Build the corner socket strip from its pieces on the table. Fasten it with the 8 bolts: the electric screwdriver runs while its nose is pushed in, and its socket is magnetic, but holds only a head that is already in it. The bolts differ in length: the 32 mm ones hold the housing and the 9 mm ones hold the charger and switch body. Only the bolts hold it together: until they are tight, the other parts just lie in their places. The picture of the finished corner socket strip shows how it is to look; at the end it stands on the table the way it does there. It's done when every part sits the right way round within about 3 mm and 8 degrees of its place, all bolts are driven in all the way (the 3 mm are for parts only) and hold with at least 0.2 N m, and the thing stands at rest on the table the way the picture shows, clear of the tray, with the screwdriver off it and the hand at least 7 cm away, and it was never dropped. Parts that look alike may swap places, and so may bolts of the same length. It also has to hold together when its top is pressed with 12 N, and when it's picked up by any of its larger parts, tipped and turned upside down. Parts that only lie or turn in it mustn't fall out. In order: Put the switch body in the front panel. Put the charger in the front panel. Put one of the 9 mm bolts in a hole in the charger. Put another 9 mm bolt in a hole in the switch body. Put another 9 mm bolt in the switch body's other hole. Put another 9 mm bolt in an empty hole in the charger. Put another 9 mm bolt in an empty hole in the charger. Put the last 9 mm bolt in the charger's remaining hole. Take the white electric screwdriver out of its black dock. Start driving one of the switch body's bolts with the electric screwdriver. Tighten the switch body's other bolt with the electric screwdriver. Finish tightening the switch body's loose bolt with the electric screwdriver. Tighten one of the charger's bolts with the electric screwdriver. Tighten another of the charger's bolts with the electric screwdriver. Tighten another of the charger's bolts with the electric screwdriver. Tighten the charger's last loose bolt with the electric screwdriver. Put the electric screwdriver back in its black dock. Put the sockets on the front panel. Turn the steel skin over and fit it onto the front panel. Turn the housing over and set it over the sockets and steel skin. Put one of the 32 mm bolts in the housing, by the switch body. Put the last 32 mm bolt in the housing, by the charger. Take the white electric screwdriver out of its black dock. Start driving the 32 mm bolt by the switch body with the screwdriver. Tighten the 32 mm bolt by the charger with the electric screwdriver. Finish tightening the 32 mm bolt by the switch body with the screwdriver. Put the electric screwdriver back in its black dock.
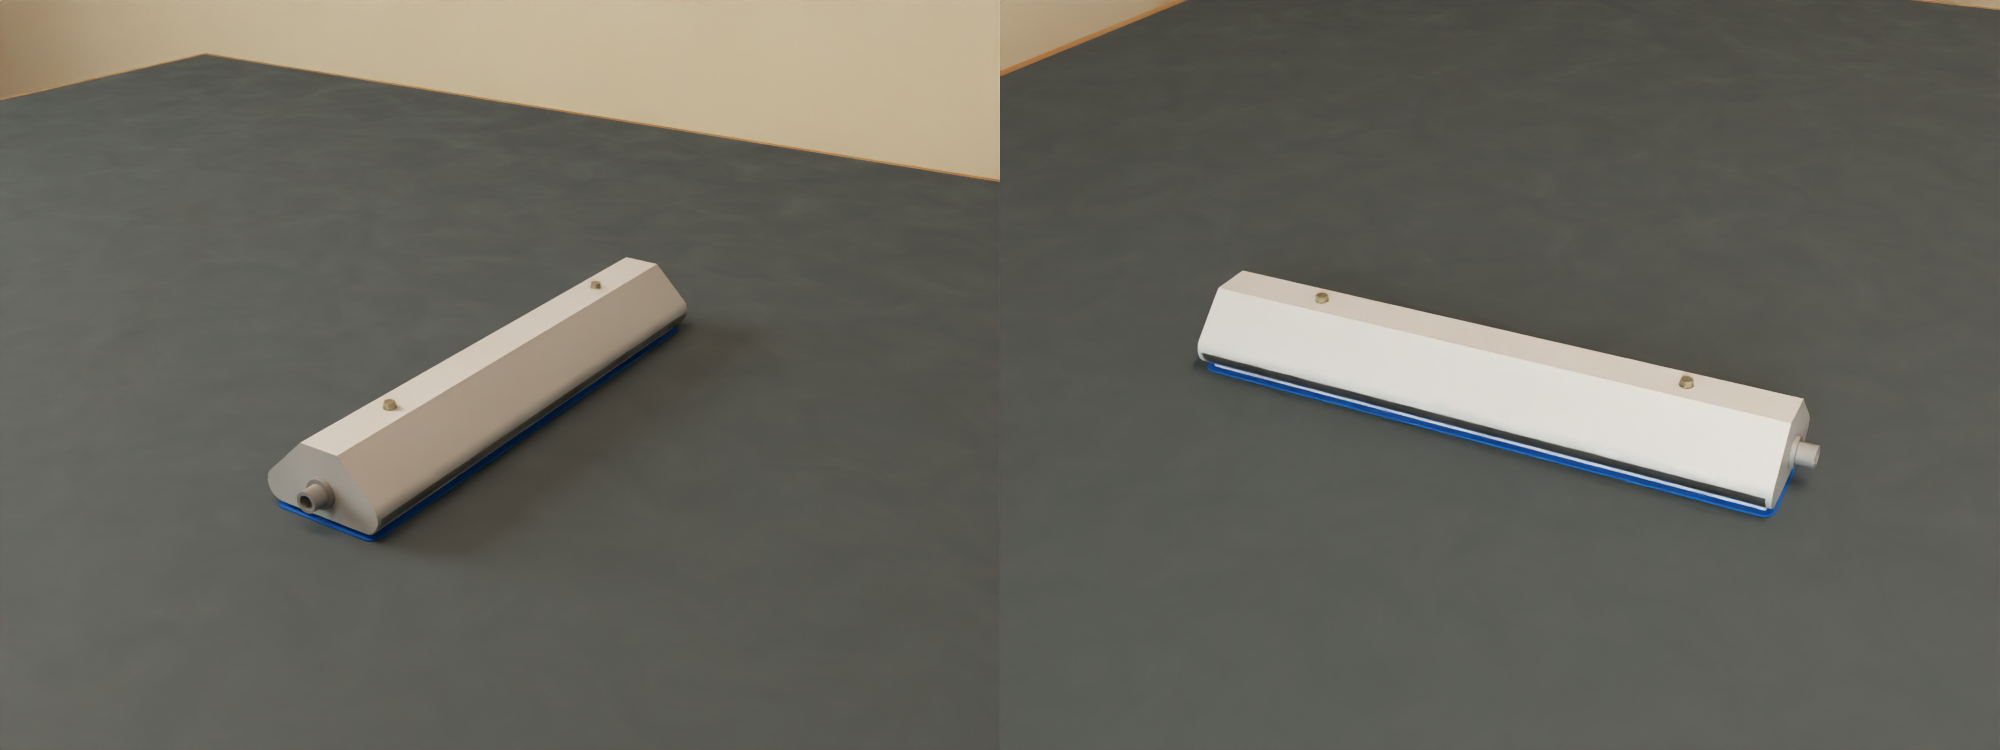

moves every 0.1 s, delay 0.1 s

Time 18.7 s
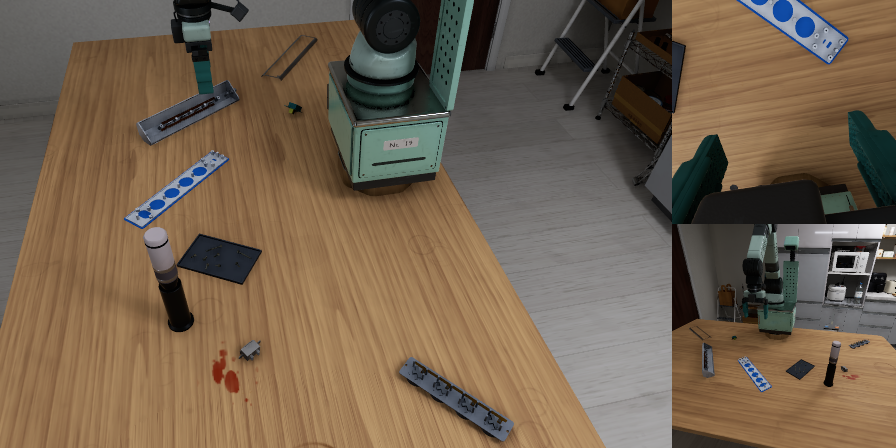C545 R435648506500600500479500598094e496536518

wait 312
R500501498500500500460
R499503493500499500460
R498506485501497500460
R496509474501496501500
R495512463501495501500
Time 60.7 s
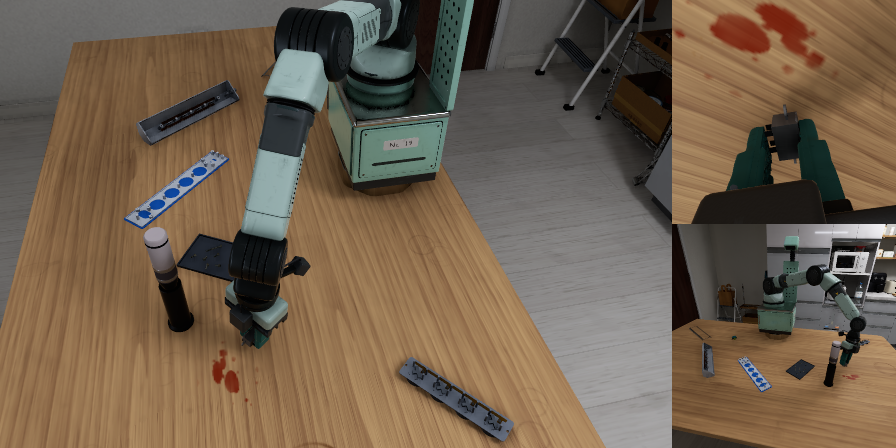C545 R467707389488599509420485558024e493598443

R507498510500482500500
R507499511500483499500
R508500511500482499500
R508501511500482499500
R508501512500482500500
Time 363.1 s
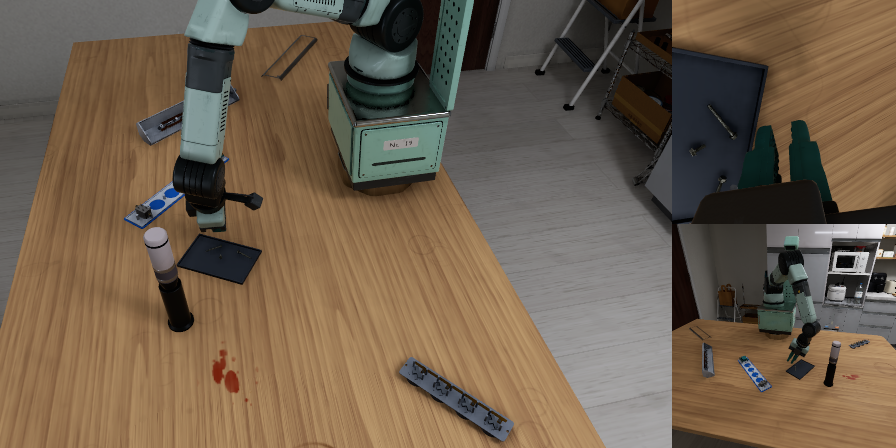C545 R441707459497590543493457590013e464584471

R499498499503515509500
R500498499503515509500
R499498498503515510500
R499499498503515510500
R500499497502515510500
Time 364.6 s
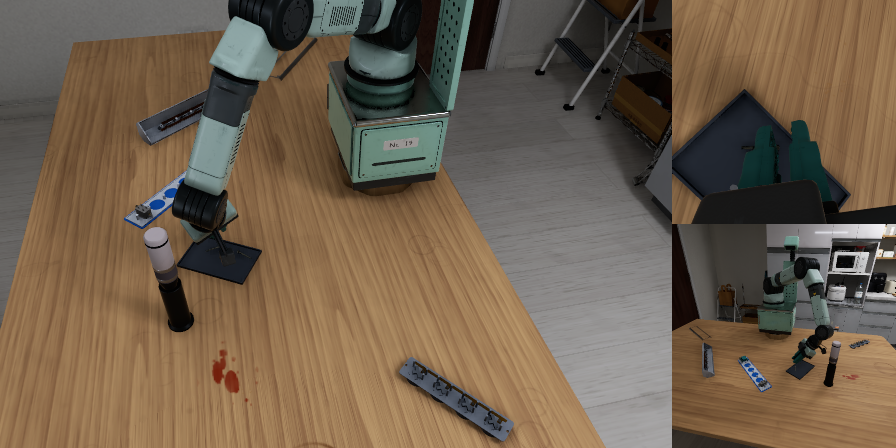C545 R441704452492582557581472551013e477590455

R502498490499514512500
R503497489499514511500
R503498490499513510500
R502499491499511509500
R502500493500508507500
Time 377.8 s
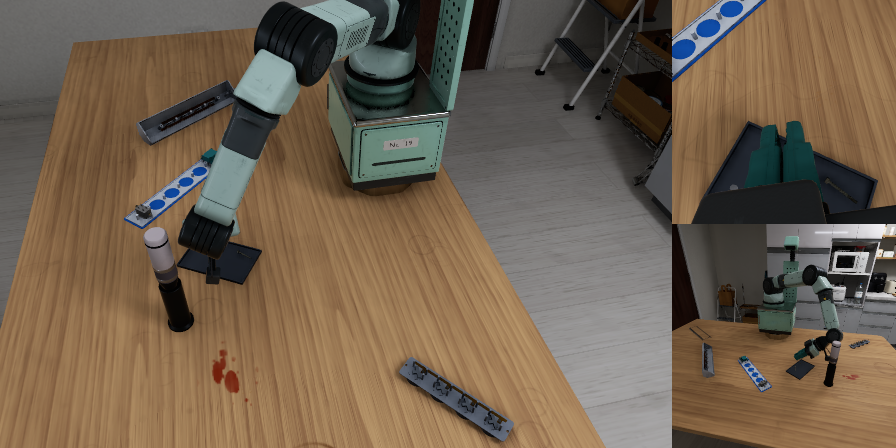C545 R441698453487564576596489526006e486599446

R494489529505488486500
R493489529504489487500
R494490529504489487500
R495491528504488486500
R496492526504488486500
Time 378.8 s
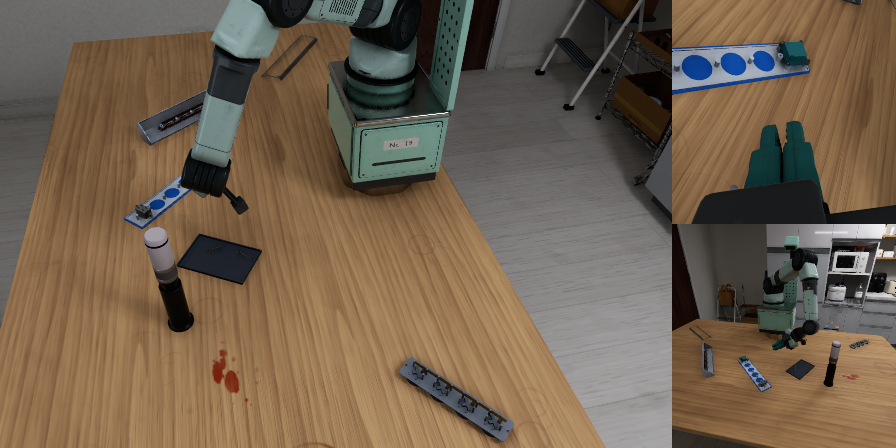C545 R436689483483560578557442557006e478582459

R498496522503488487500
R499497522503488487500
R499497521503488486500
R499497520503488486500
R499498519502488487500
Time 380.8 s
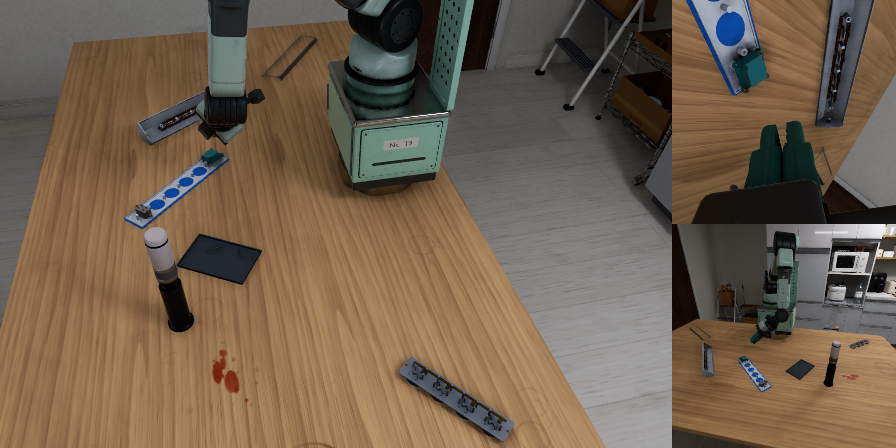C545 R434685515472570566431437537006e469565483

R498501506501485489500
R498501505501485489500
R498501505501485490500
R498502504501485490500
R499503503501485490500
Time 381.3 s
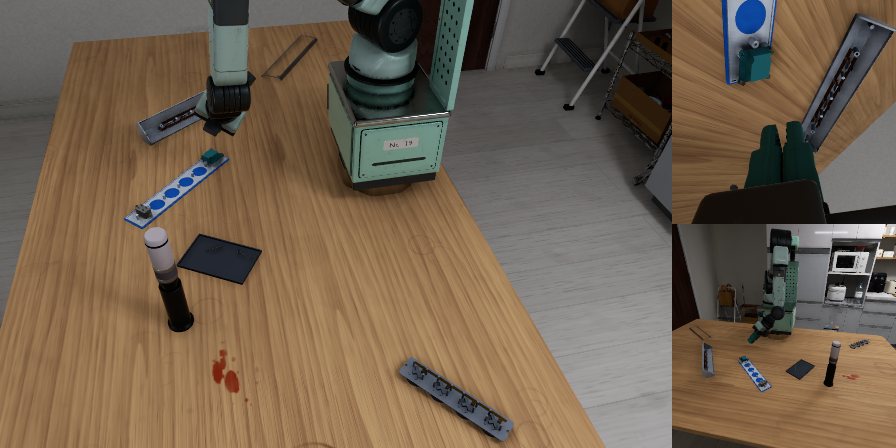C545 R433686518469574559413453514006e469563487

R499504502502484490500
R498504502502484490500
R498504502501484490500
R499505502501484491500
R499505502501484492500
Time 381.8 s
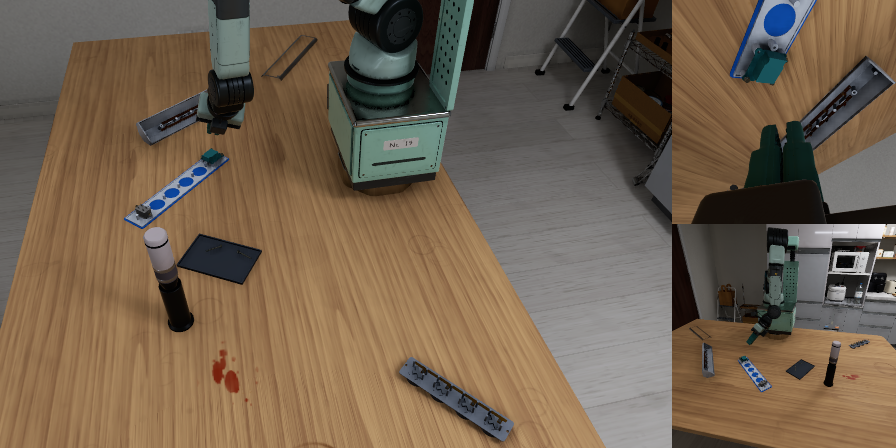C545 R432688519467579552406470485006e468562491

R499505501501484492500
R498505500501484492500
R498506501501483492500
R497507500501483492500
R497508499501483493500
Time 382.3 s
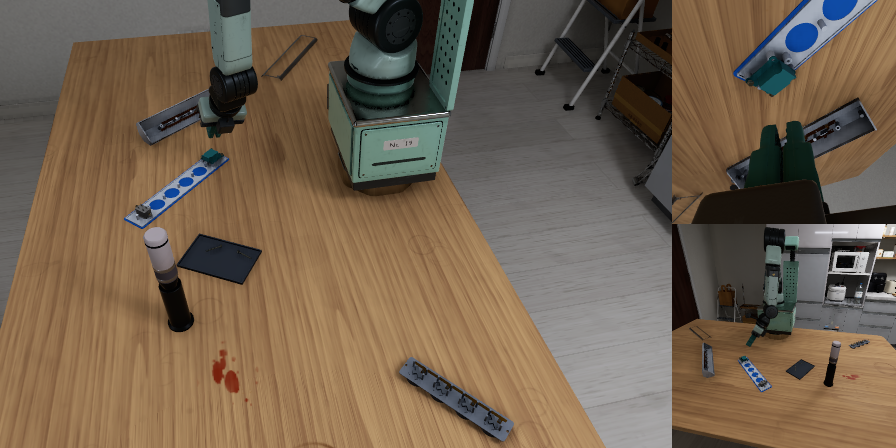C545 R431691519465583543411485456006e466562494

R497508499501483493500
R498509499501483493500
R499510499501483493500
R499513500501483494500
R499516500501485494500
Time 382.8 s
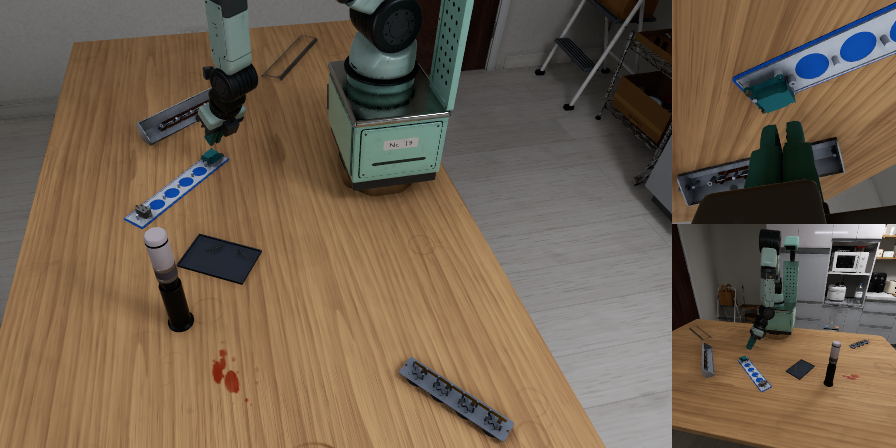C545 R430696519464587533429497430006e463563497

R499521500500489496500
R500527501500493497500
R500526500500497499500
R500521499
R500514500
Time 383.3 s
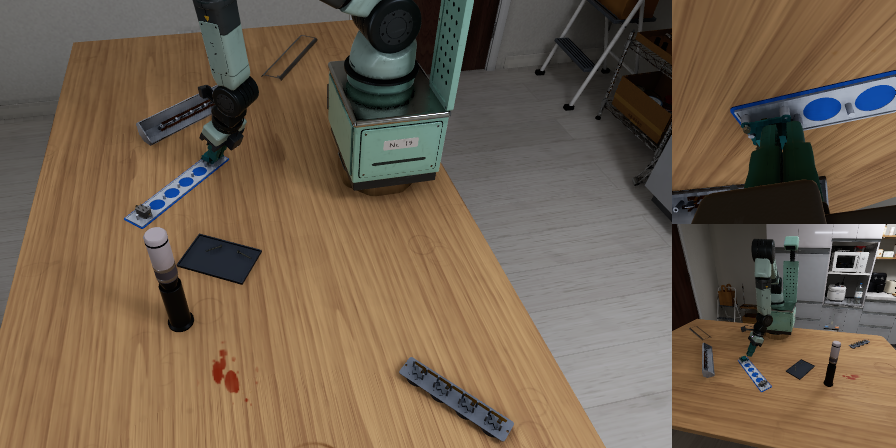C545 R430708519465589528440501420006e454573501

hold
hold
hold
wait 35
R500501500
R499503500501501500500
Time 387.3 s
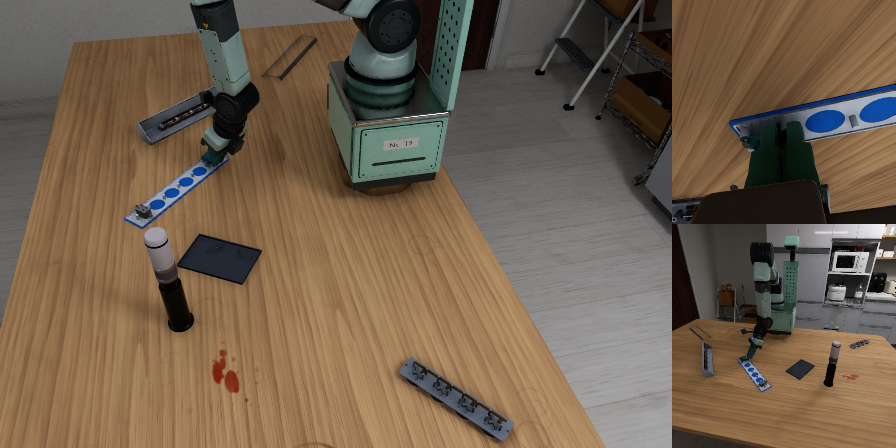C545 R430711519464589528440501420006e451577502

R498505500501502499500
R499504499501502499500e498504498
R499502499
hold
hold
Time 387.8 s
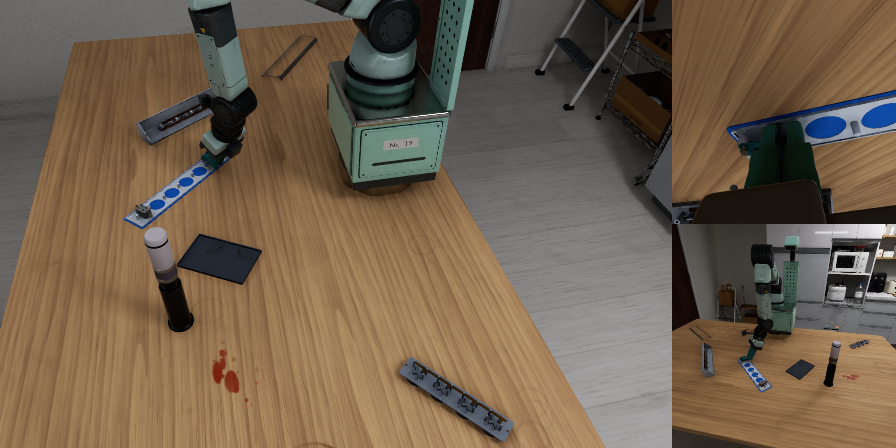C545 R429712519466589530438503422006e451578501

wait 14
R501500501499498501500
R501500500499497501500e496500512
hold
R500500500
hold
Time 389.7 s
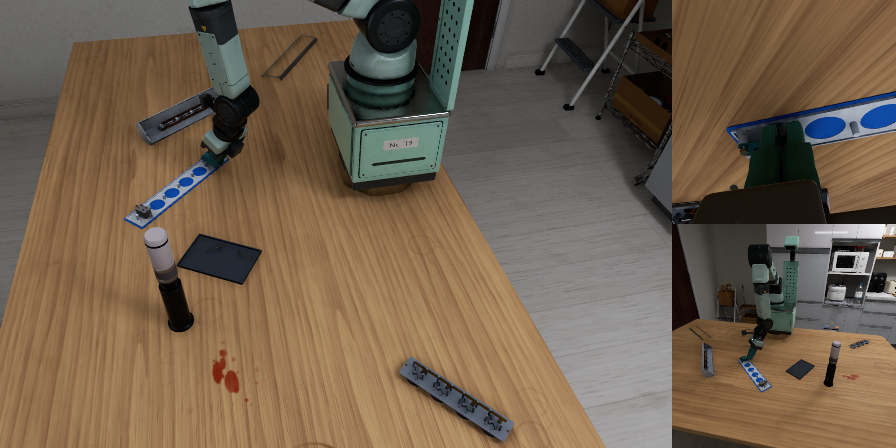C545 R430712519464589529440501420006e450579504

hold
hold
hold
hold
hold
hold
hold
hold
hold
hold
hold
hold
hold
R499500500
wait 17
R500501501
R500502501
R500503501
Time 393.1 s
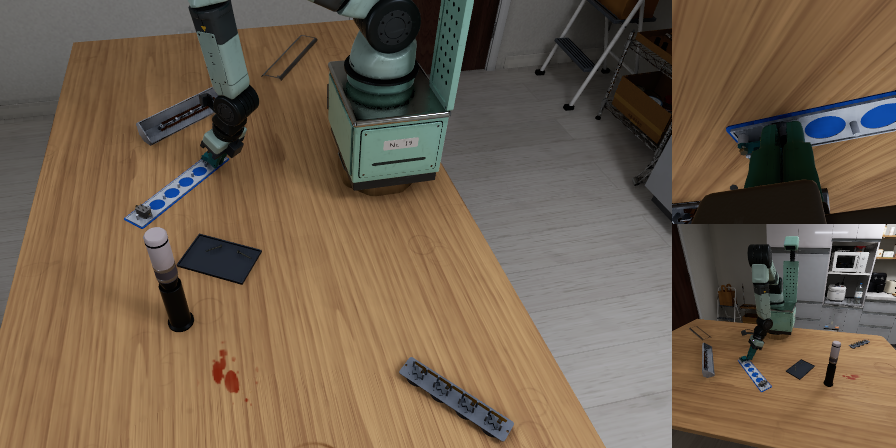C545 R430712519464589529440501420006e450579504

R500503500
R500502500
hold
hold
hold
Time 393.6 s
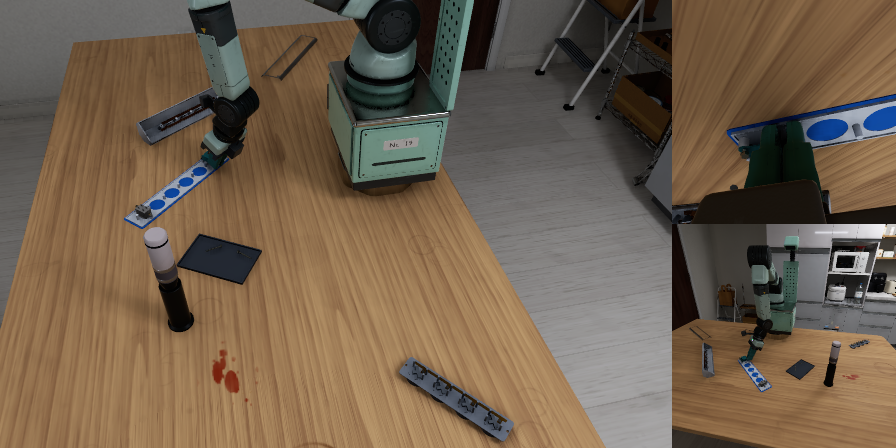C545 R430713519464589529440501420006e449580504

hold
hold
hold
hold
hold
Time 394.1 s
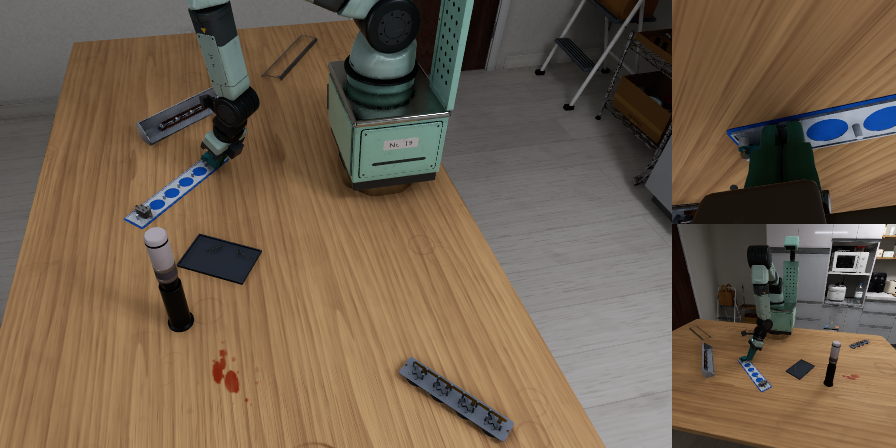C545 R430713519464589529440501420006e449580504

hold
hold
hold
hold
hold
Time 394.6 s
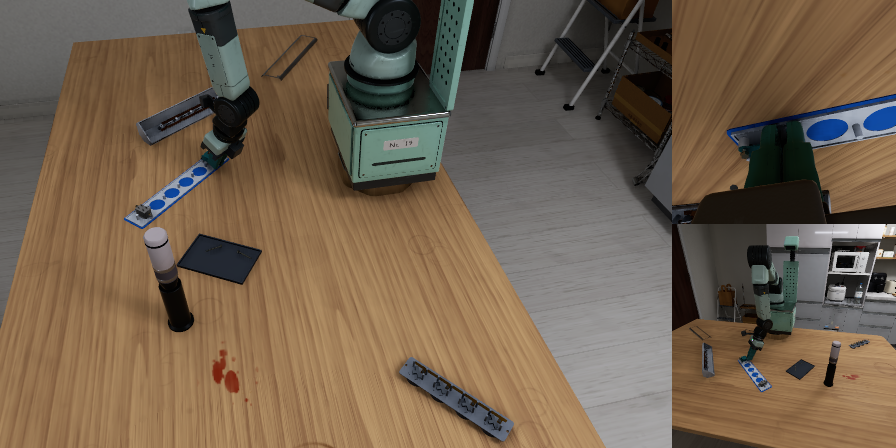C545 R430713519464589529440501420006e449580504

hold
hold
R500500500
R499496500
R499495500
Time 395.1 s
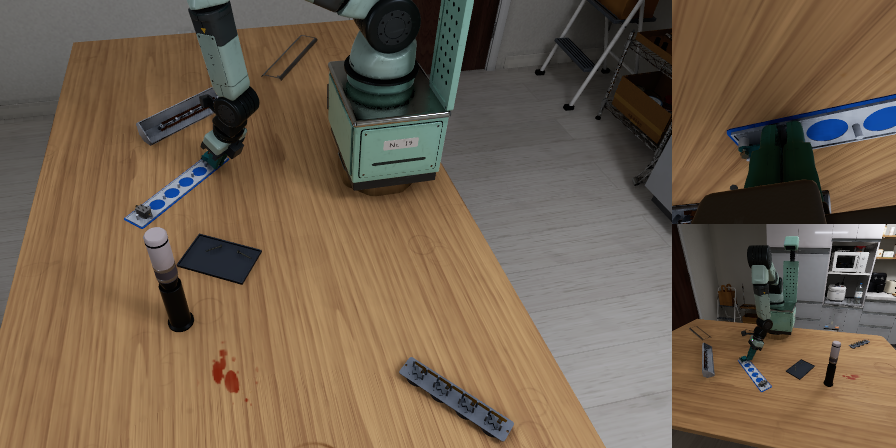C545 R430713519464589529440501420006e449579504

hold
hold
hold
R500499500
hold
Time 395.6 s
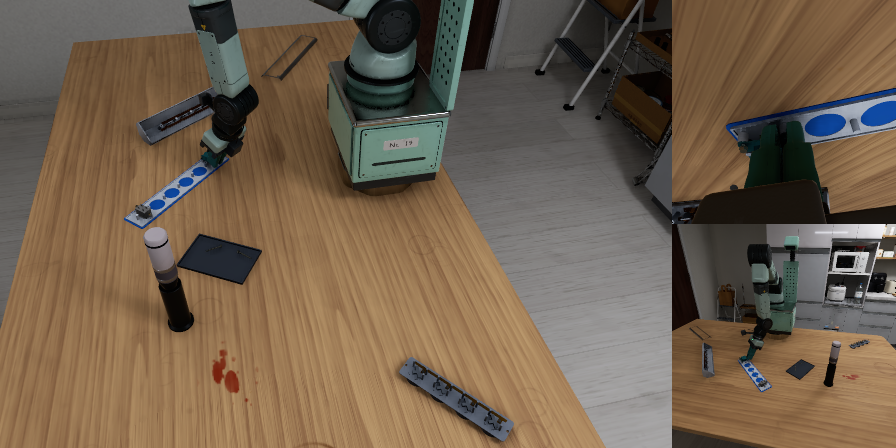C545 R429712519464589528440501420006e450578504

hold
hold
hold
hold
hold
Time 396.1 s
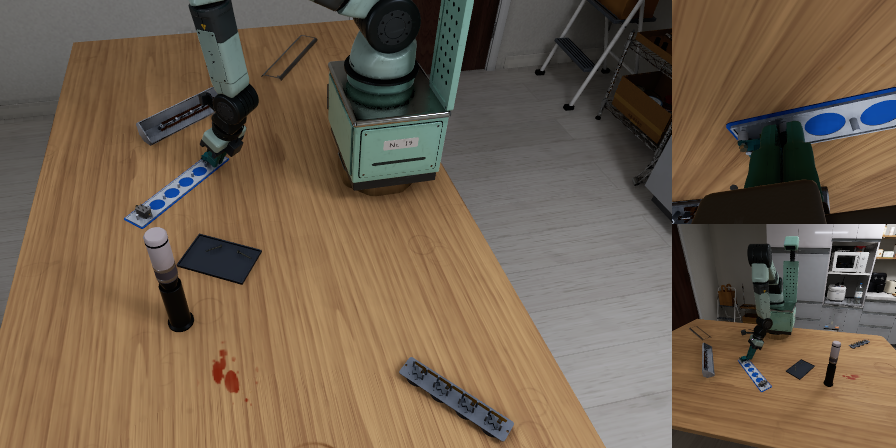C545 R429712519464589529440501420006e450578504

hold
hold
hold
hold
hold
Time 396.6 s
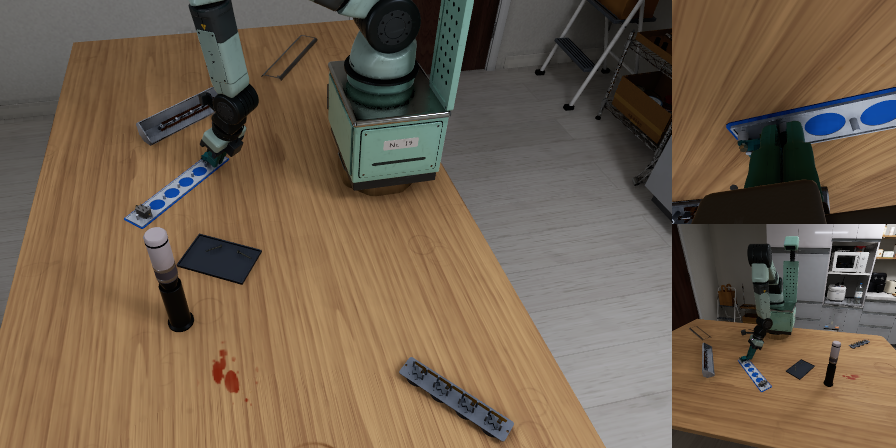C545 R429712519464589529440501420006e450578504

hold
hold
hold
hold
hold
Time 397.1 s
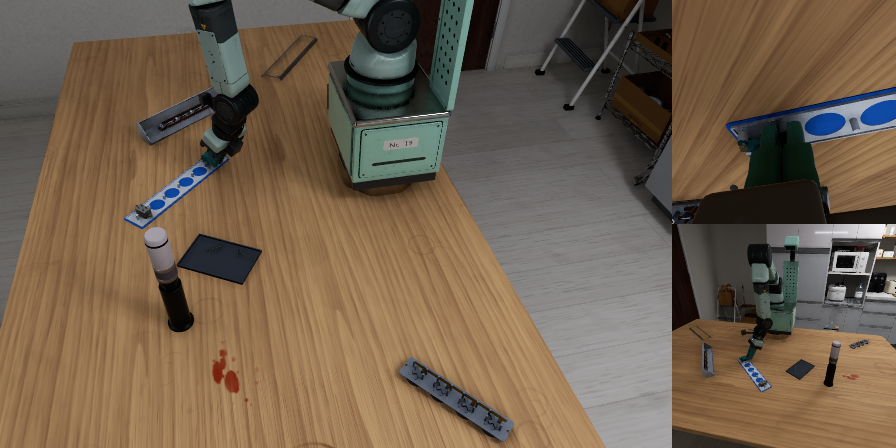C545 R429712519464589529440501420006e450578504

hold
hold
hold
hold
hold
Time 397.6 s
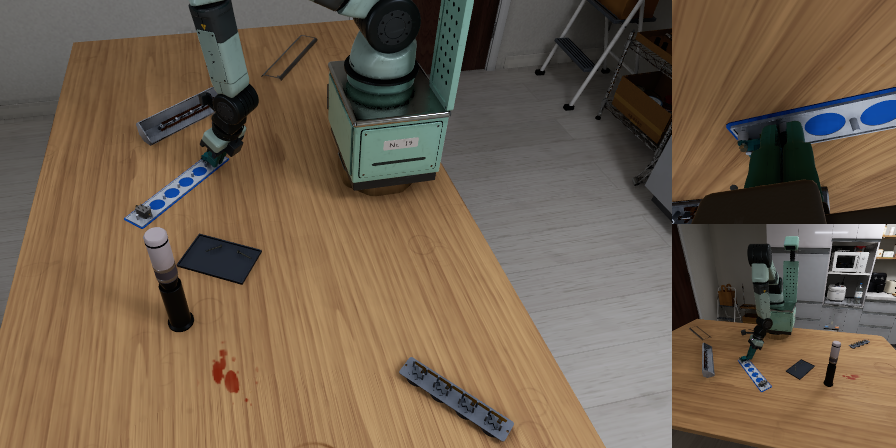C545 R429712519464589528440501420006e450578504

hold
hold
hold
hold
hold
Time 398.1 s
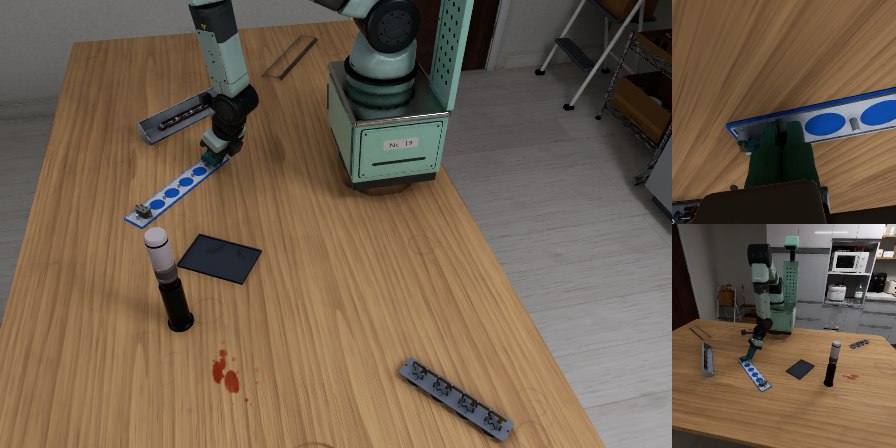C545 R429712519464589528440501420006e450578504

hold
hold
hold
hold
hold
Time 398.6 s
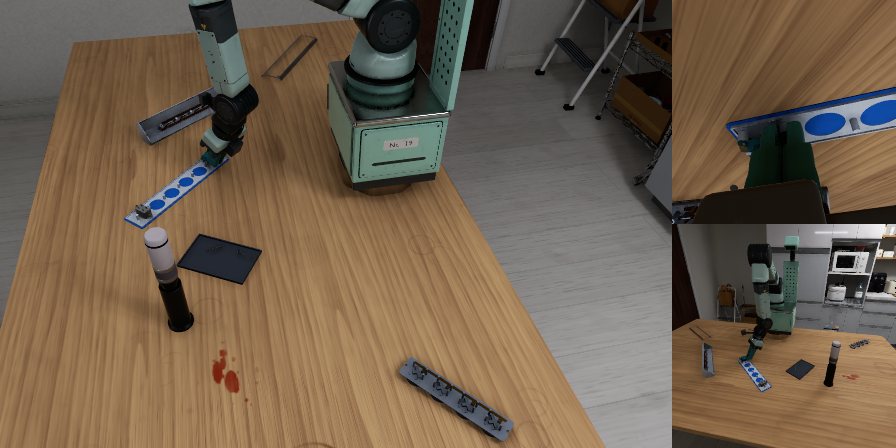C545 R429712519464589529440501420006e450578504

hold
hold
hold
hold
hold
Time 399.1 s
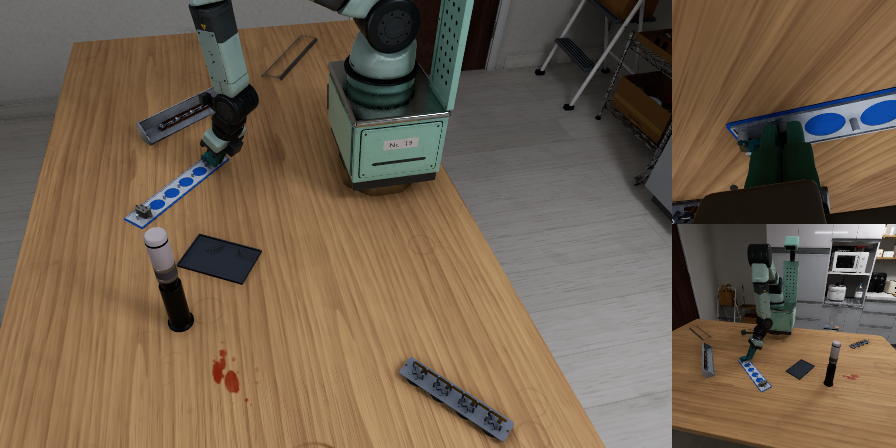C545 R429712519464589529440501420006e450578504

hold
hold
hold
hold
hold
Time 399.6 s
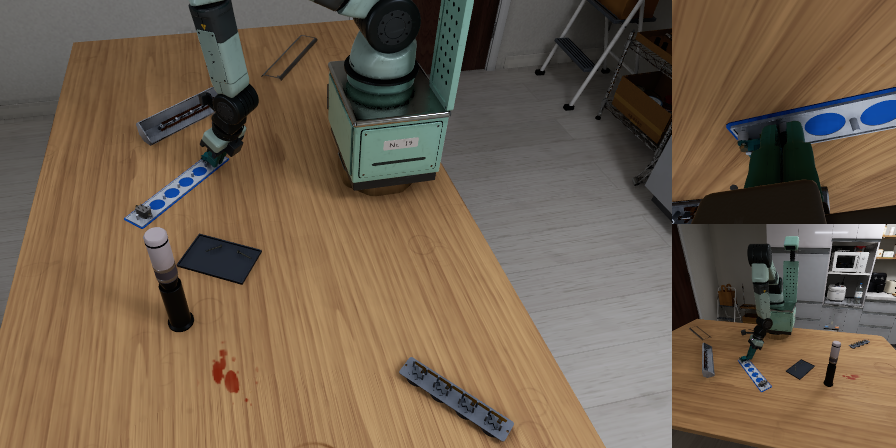C545 R429712519464589529440501420006e450578504

hold
hold
hold
hold
hold
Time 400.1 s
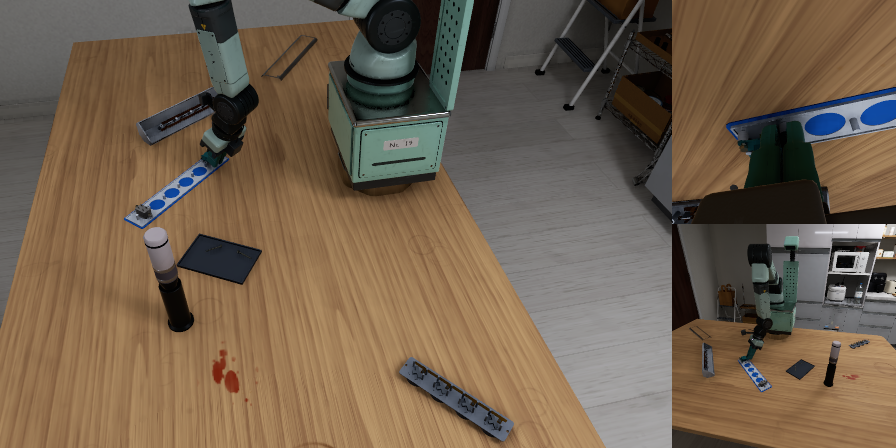C545 R429712519464589529440501420006e450578504

hold
hold
hold
hold
hold
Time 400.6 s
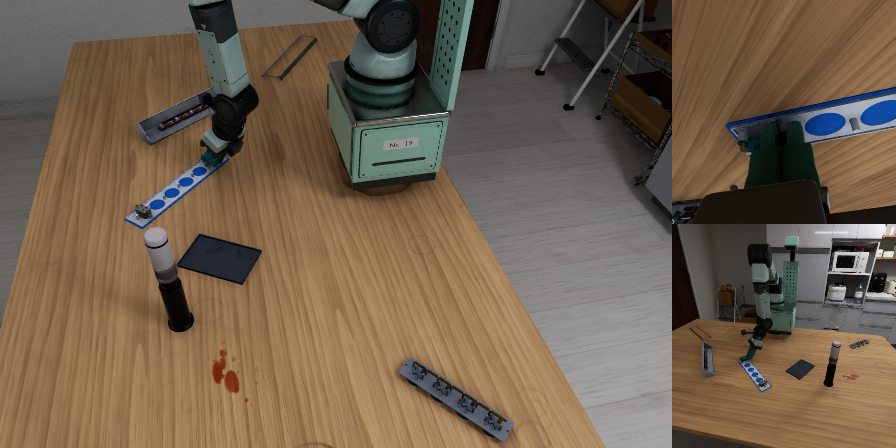C545 R429712519464589529440501420006e450578504

hold
R500501500500499500500
R501502500500498500500
R501502500499498500500
hold
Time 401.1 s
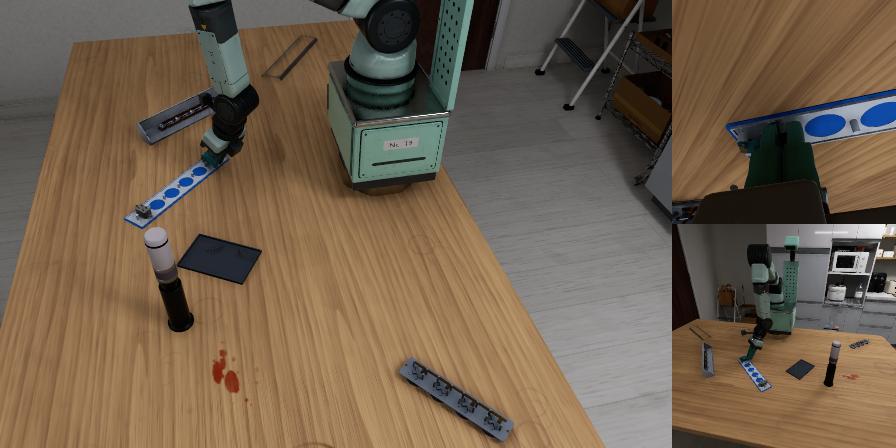C545 R429712519464589528441501419006e450578505

hold
hold
hold
hold
hold
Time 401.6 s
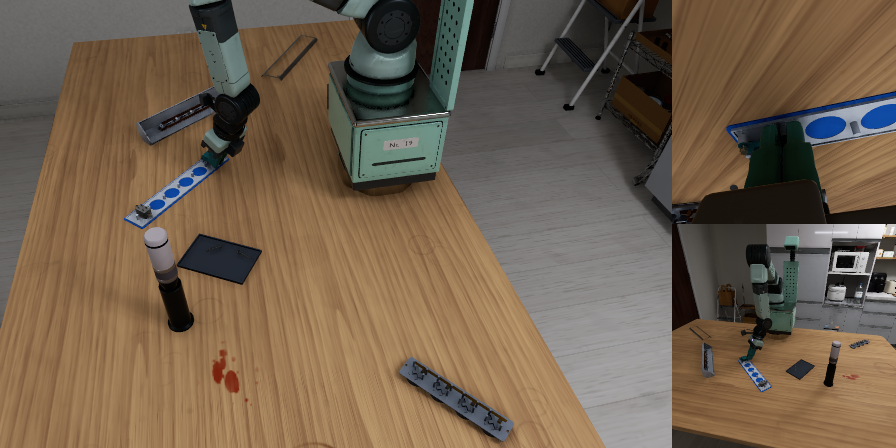C545 R430712519464589527441501419006e449578506

hold
hold
hold
hold
hold
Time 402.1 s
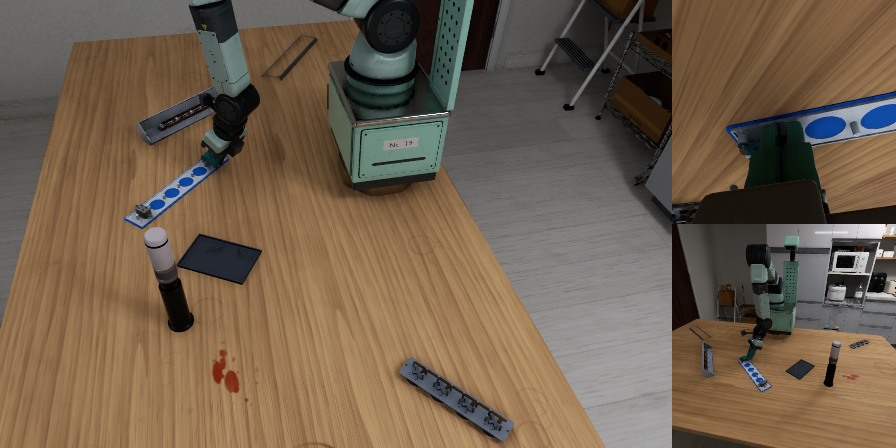C545 R430712519464589527442501419006e449578506

hold
hold
hold
hold
hold
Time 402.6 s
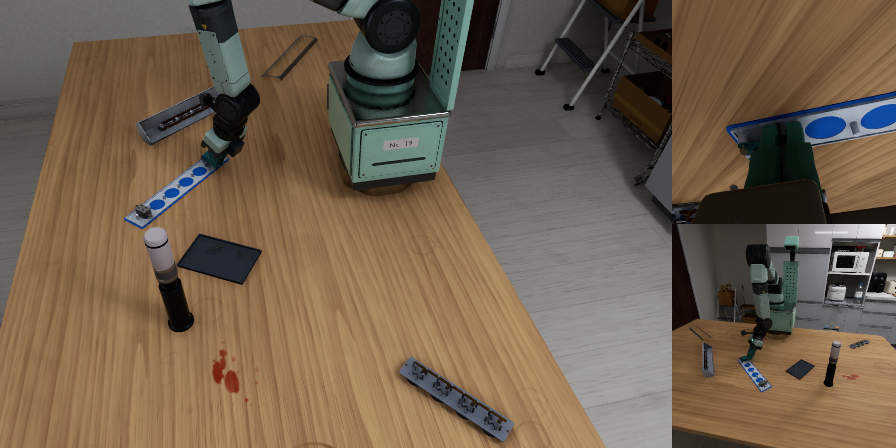C545 R430712519464589527442501419006e449578506

hold
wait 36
R500502500
R500503500
R500503500
R499502500
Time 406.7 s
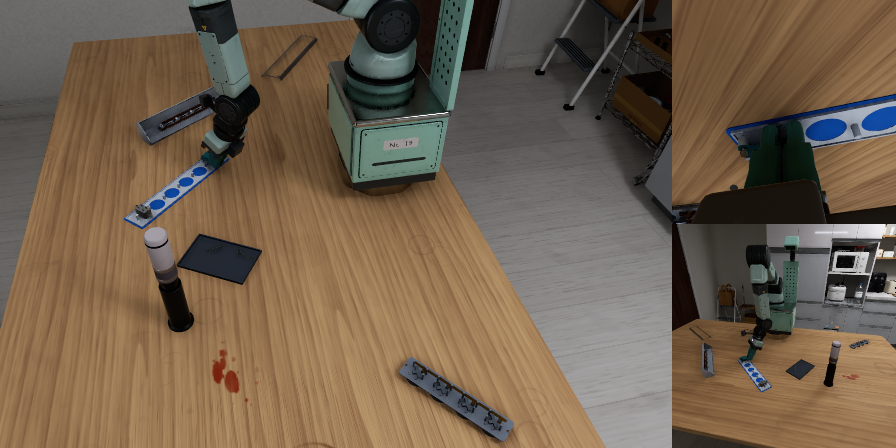C545 R430713519464589527442501419006e449579506

hold
hold
hold
hold
hold
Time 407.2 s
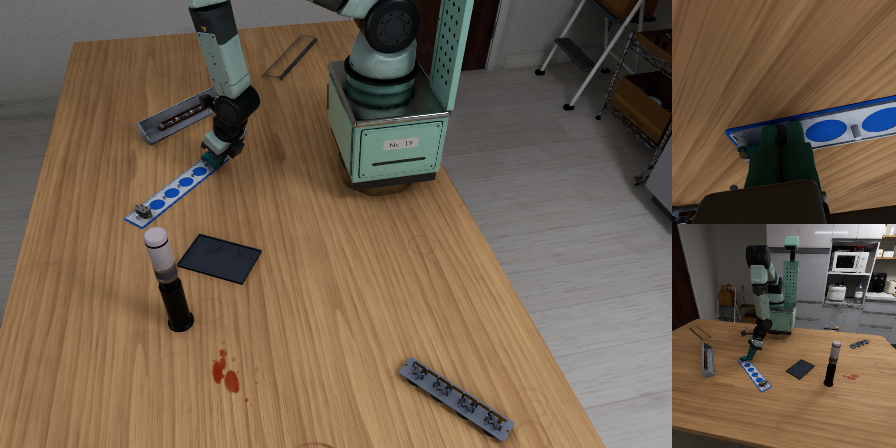C545 R429713519464589527441501419006e449579506

hold
hold
hold
hold
hold
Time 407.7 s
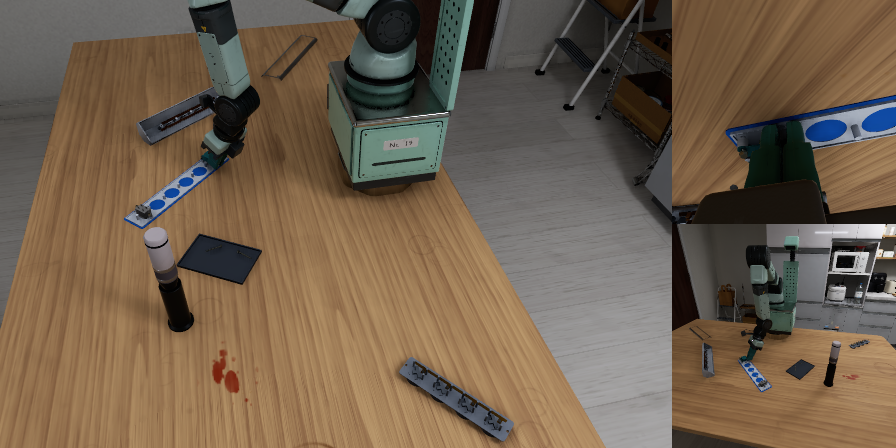C545 R429713519464589527441501419006e449579506

hold
hold
hold
hold
hold
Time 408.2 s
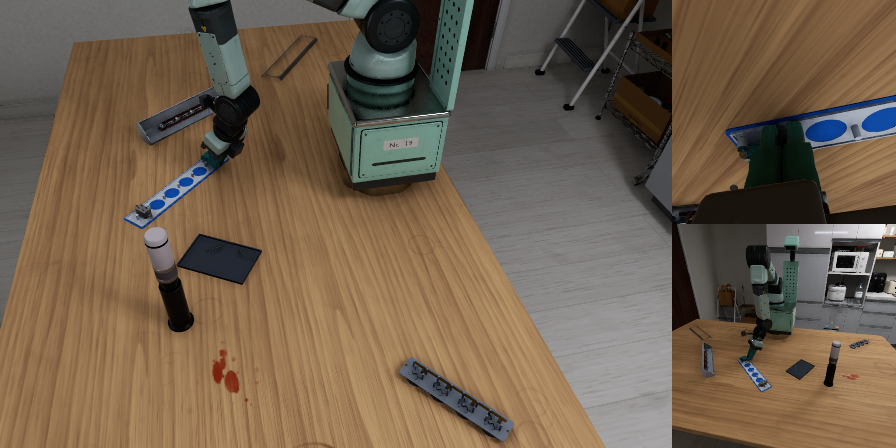C545 R429713519464589527441501419006e449579506

hold
hold
R500501499
R500501500
hold
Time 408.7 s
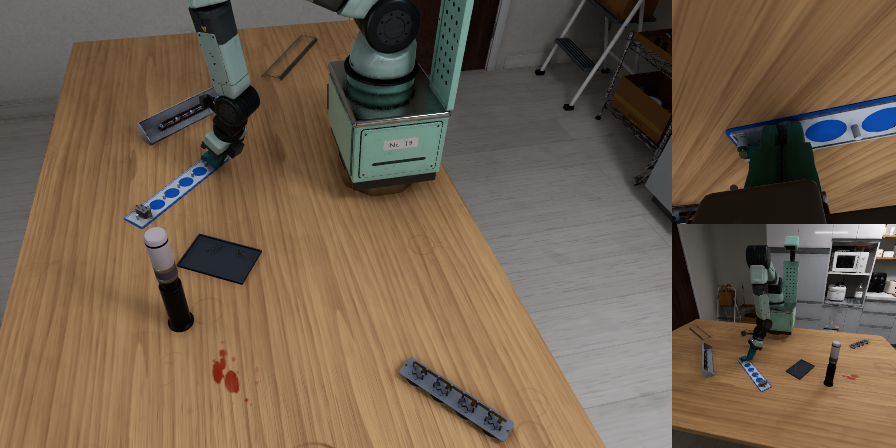C545 R429713519464589527441501419006e449579506

hold
R500500502
R499500502
R499500501
hold
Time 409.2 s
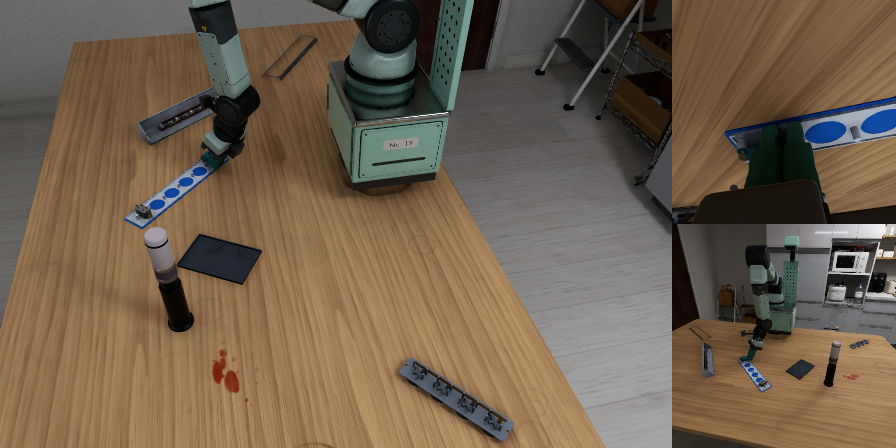C545 R430713519464589526442500419006e449579506

R499500500
R500500500
hold
R501500500
hold
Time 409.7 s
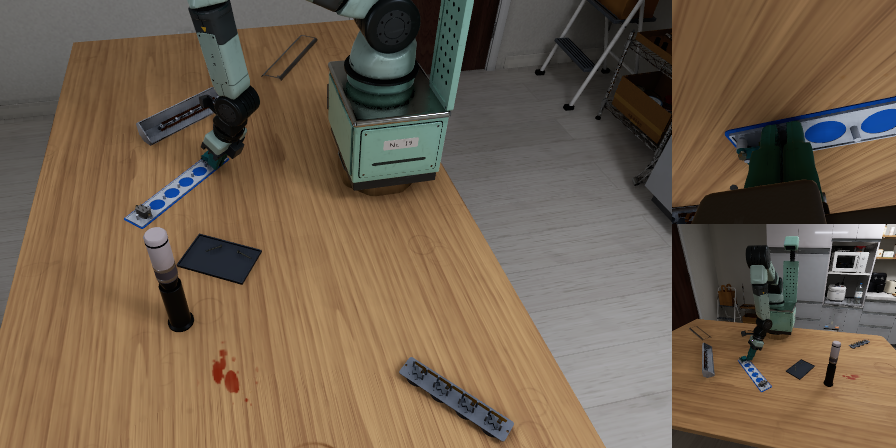C545 R429713519464589527442501419006e449580506

R501501501
hold
R499500501
hold
R499500500
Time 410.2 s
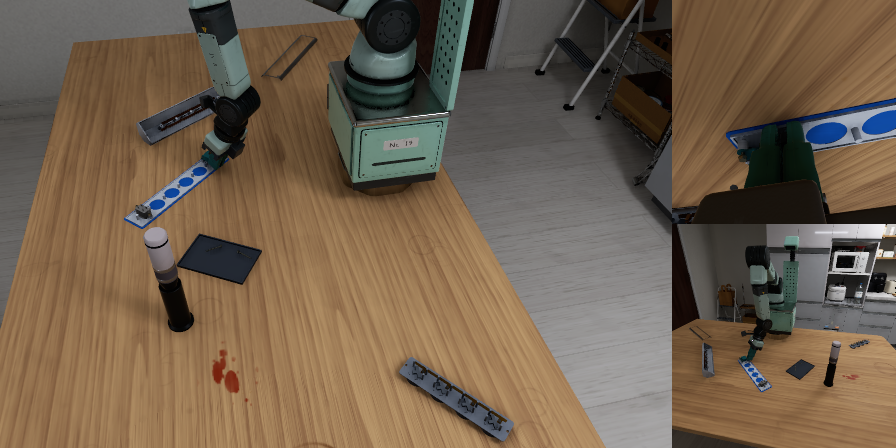C545 R430714519464589527442501419006e449580506

hold
hold
R500500500
hold
hold
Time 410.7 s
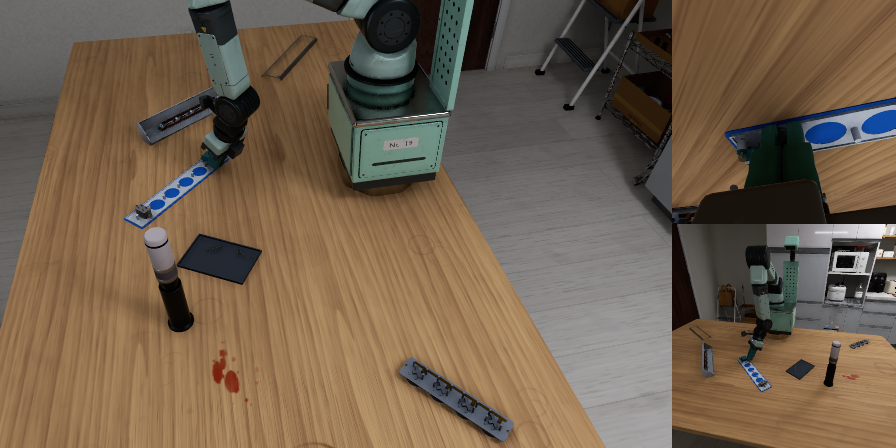C545 R430714519464589527442501419006e449580506

hold
hold
hold
hold
hold
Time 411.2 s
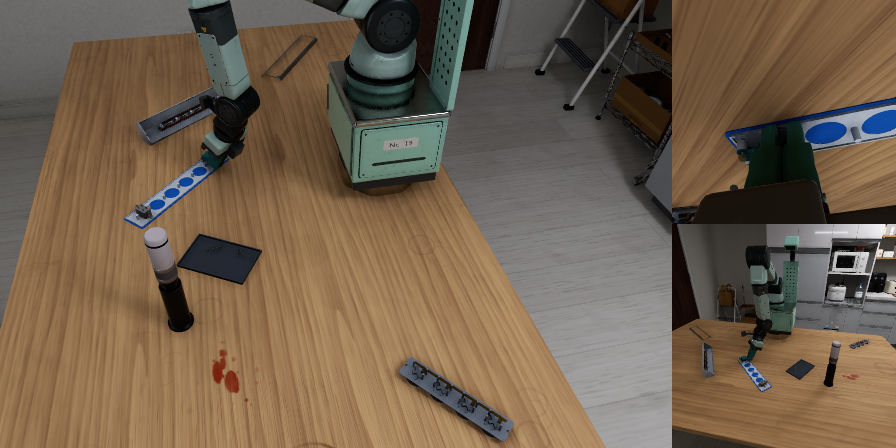C545 R430714519464589527442501419006e449580506

hold
hold
hold
hold
hold
